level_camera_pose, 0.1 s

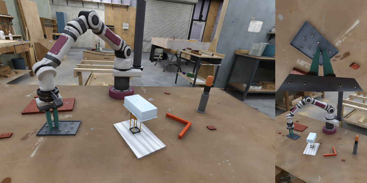R -325 392 504, -6 100 7, -72 0 -69, 10. Camera 407, 3 38 92, 100 -7 0
R419598376494600507428500431010

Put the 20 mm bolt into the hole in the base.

R419598376494600507428500431000
